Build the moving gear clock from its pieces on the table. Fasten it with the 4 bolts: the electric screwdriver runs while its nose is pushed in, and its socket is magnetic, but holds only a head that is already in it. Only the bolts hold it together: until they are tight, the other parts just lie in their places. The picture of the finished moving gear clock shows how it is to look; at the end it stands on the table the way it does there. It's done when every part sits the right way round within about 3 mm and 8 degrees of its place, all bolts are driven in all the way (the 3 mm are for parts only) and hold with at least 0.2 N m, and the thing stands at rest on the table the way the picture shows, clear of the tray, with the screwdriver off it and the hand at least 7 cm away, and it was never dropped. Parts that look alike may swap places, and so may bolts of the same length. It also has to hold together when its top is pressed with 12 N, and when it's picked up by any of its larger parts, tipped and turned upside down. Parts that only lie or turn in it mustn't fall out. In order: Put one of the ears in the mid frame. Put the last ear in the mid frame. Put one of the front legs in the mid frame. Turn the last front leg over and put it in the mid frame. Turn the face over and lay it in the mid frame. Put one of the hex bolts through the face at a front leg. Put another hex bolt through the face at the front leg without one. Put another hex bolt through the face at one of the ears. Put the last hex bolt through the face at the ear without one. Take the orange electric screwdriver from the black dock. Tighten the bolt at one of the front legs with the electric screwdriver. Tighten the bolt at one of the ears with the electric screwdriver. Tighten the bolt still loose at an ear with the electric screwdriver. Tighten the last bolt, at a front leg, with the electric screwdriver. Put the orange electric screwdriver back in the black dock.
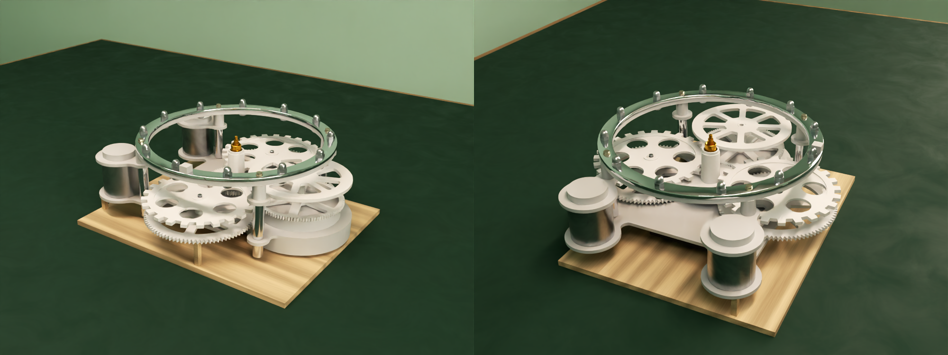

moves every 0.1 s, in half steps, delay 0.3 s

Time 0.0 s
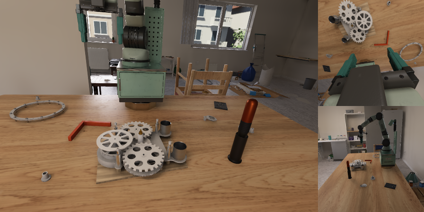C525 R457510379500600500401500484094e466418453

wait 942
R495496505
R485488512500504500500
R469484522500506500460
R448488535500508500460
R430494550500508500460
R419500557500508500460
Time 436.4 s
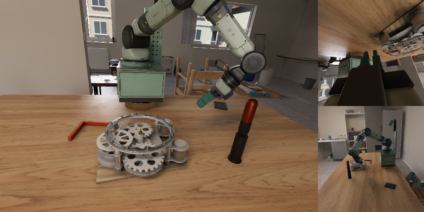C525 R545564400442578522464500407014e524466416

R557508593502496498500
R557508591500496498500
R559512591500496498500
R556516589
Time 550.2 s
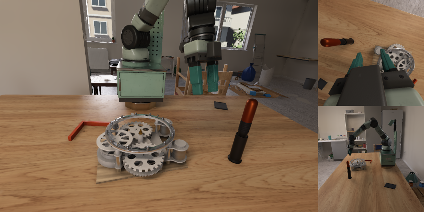C525 R538536354518596477422499437054e515438438

R592502526510446515500
R588504523508446515500
R575508520506450515500
R560510514504456514500
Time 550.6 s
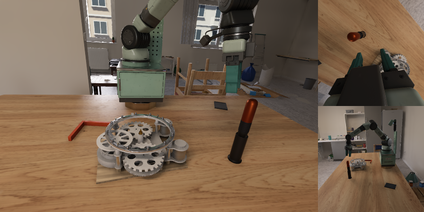C525 R558535360514599492453500412054e522445435

R546514510502462512500
R529518504501468510500
R514520502501480506500e518526498
R504522501
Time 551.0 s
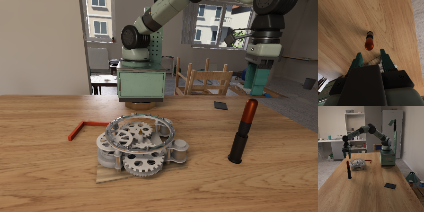C525 R573537364504600500488500401054e529455432

R502514502
hold
hold
hold
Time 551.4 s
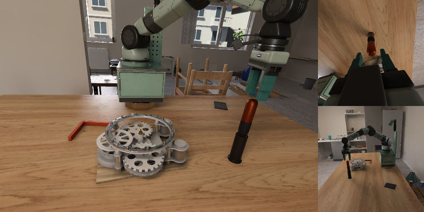C525 R576541364500600500500500400054e533461431

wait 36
R500512500
R498528500
R496548501
R494560501
R496562499
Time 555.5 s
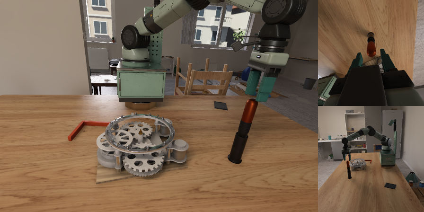C525 R576542364500600500500500400054e533461430

R497558494
R497542494
R496530499
R498516500
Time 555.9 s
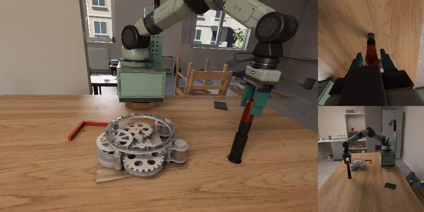C525 R575554364500600500500500400054e535466429

hold
hold
R502500502500498500460
R502500502500498500460
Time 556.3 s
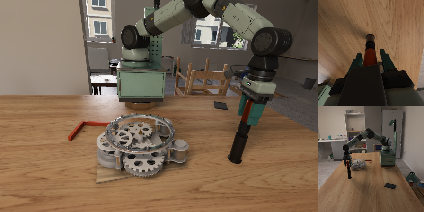C525 R575561363500600500500500400054e535469427

R500500500500500500460
R500500500500500500460
R500500500500500500465
hold
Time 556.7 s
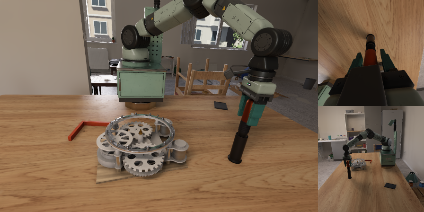C525 R575561364500600500501500400049e536469427

hold
hold
hold
hold
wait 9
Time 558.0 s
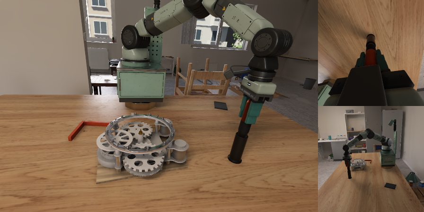C525 R575561364500600501500501400033e535469427

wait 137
R500492498
R500476500
R500456500
R502442502
R502436498
R502438500e495480511
R502438500
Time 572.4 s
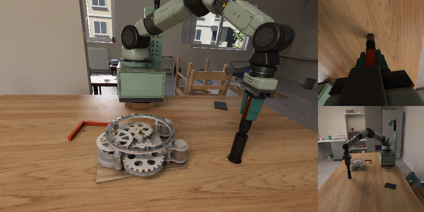C525 R575557364500600500500500400033e535466428

R500438502
R496438499
R498442500
R490446503
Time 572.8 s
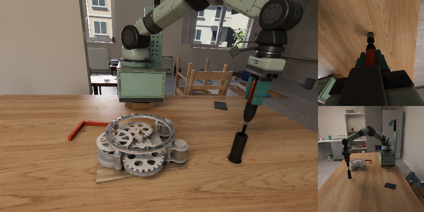C525 R575543364500600500500500400033e533462430

R475452511
R452462518
R428468522
R409472526
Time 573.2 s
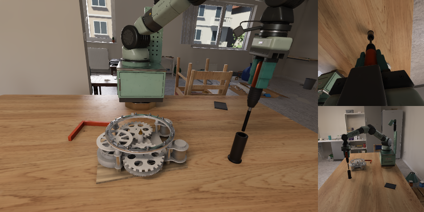C525 R574531364500600500500500400033e530456431

R400478534e451432543
R394484536
R398490534
R393496532
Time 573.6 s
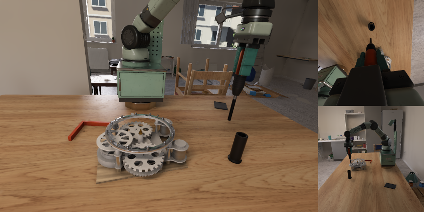C525 R560524369500600500500500400033e522443438

R396502536
R394508536
R396512536e447468527
R402514535
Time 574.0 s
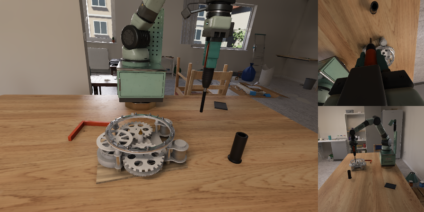C525 R537522376500600500500500400033e510430446

R414516534
R431522527
R450526517
R469526508
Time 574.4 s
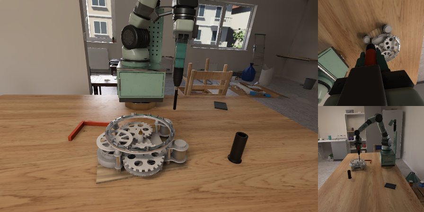C525 R515525384500600500500500400033e498423452

R488522502
R496516501
R500508500
hold
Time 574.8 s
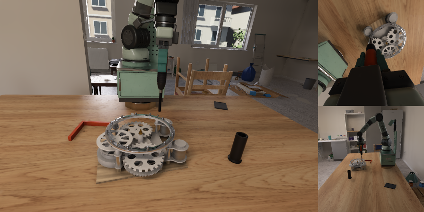C525 R503531388500600500500500400033e493422452

hold
hold
hold
hold
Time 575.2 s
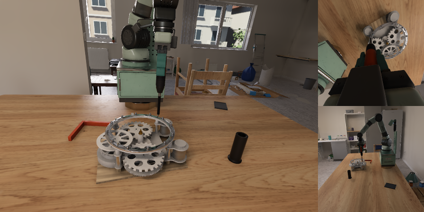C525 R503533388500600500500500400033e494422451

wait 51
R498502500
R498506500
R498506500
hold
hold
hold
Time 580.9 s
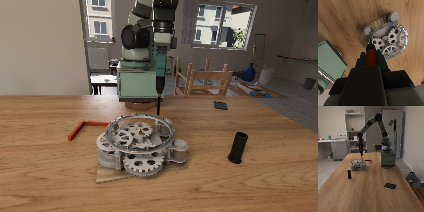C525 R503534388500600500500500400033e494423450

hold
hold
hold
hold
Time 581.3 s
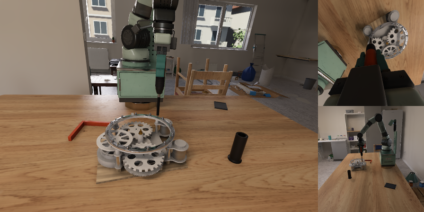C525 R502534388499600500500500400033e494423450

hold
hold
hold
hold
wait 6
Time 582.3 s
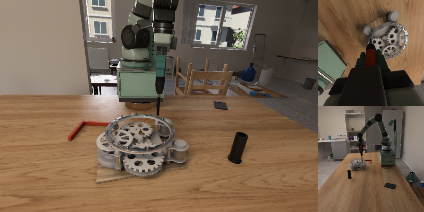C525 R502534388499600500500500400033e494423450

hold
hold
hold
hold
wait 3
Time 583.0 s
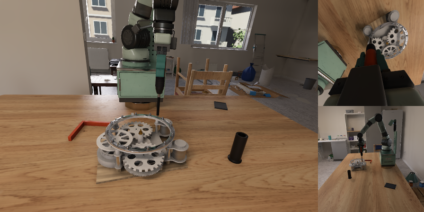C525 R502534388499600500500500400033e494423450

hold
R502502502
hold
R502502502
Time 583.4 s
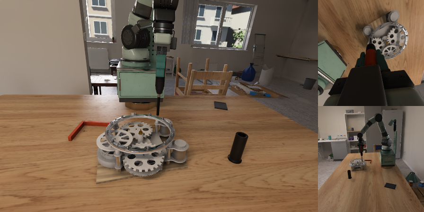C525 R502534388499600500500500400033e494423450

hold
hold
hold
hold
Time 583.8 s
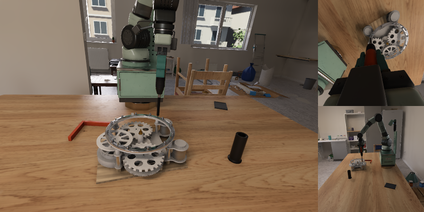C525 R503535388499600500500500400033e495423450

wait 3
R500502500
R500504500
R500506502
R500508502
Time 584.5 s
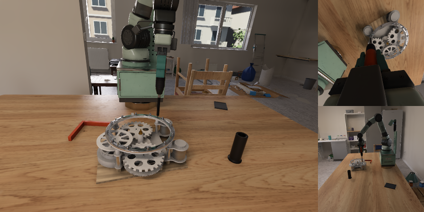C525 R503535388499600500500500400033e495423450

R500510502
hold
R498508500
hold
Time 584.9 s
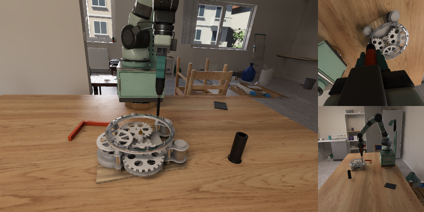C525 R503535388499600500500500400033e495423450

R496508501
R498508500
hold
hold
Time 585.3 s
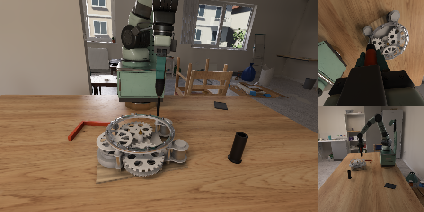C525 R502536388500600500500500400033e495423449

R498508502
hold
hold
hold
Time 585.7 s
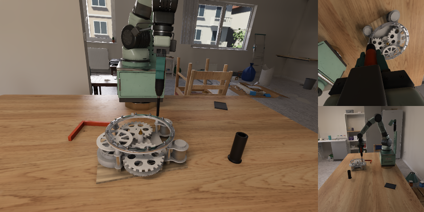C525 R502536388500600500500500400033e495423449

R500506500
hold
hold
hold
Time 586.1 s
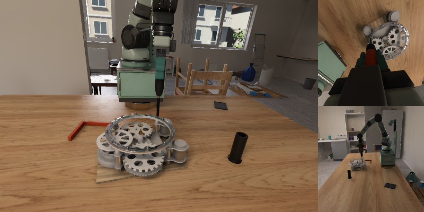C525 R502536388500600500500500400033e495423449

hold
hold
hold
R500508500
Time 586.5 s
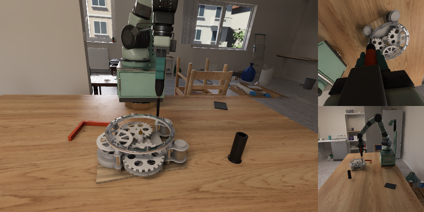C525 R502536388500600500500500400033e495423449

hold
R498506500
hold
hold
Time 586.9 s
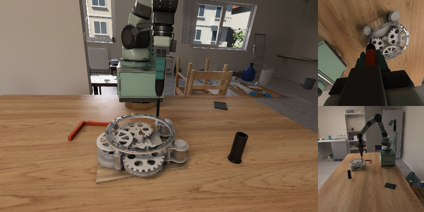C525 R502536388500600500500500400033e495423449

hold
hold
R500508500
hold
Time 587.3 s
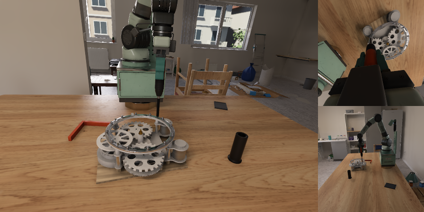C525 R502536388500600501500501400033e495423449

hold
hold
hold
hold
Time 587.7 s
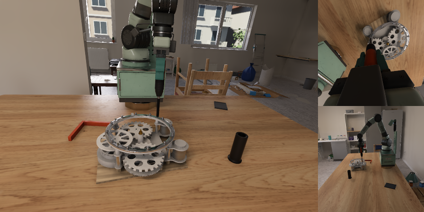C525 R502536388500600501500501400033e495423448

R500508500
hold
hold
hold
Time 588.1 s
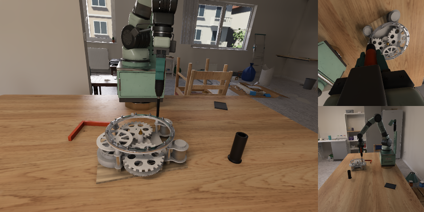C525 R502537388500600501500501400033e495423448

hold
hold
hold
hold
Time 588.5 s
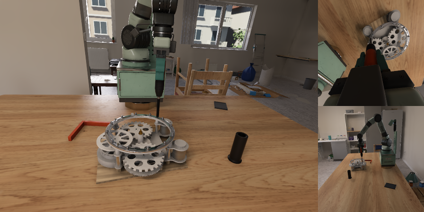C525 R502537388500600501500501400033e495424448

hold
R500508500
hold
hold
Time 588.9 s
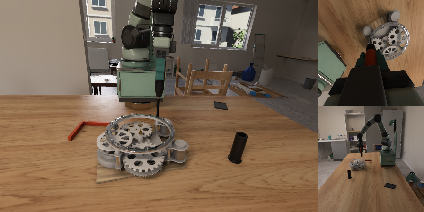C525 R502537388500600501500501400033e495424448

hold
hold
hold
R500508500
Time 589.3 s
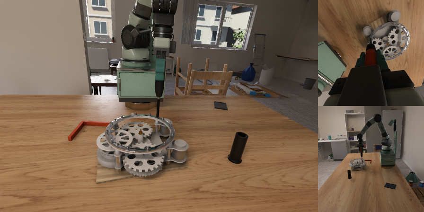C525 R502537388500600501500501400033e495424448

R500508502
hold
hold
hold
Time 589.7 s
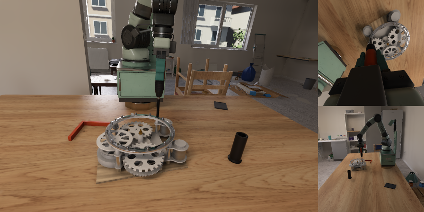C525 R502537388500600501500501400033e496424448

hold
hold
hold
hold
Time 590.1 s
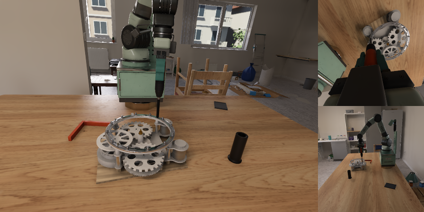C525 R502537388500600501501501400033e496424448

hold
hold
hold
hold
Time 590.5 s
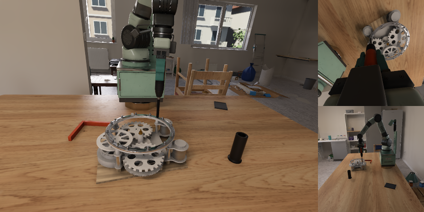C525 R502537388500600500500500400033e496424448

hold
hold
hold
hold
